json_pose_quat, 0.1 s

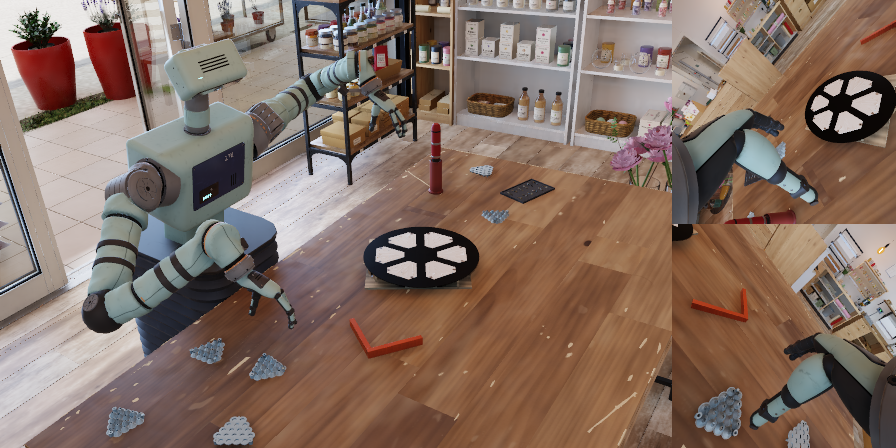R 503 -257 148, 1 0 -100, 98 18 1, 81, tips 13 -10 103, 18 89 104, 3 90 105. L 351 437 294, 0 0 -100, -100 0 0, 81, tips 13 10 103, 18 -89 104, 3 -89 105. Base. Camera 1355 -1093 1007, -54 69 -48, 81 59 -7
{"right": {"position": [0.503, -0.257, 0.148], "rotation": [0.001, 0.642, 0.767, 0.003], "gripper": 0.081, "thumb": [0.013, -0.010, 0.103], "index": [0.018, 0.089, 0.104], "middle": [0.003, 0.090, 0.105]}, "left": {"position": [0.351, 0.437, 0.294], "rotation": [0.002, 0.707, -0.707, 0.000], "gripper": 0.081, "thumb": [0.013, 0.010, 0.103], "index": [0.018, -0.089, 0.104], "middle": [0.003, -0.089, 0.105]}, "base": [0.000, 0.000, 0.000]}

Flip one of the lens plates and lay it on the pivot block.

{"right": {"position": [0.504, -0.257, 0.148], "middle": [0.003, 0.089, 0.105]}, "left": {"position": [0.360, 0.432, 0.289], "rotation": [0.011, 0.704, -0.710, 0.011]}}
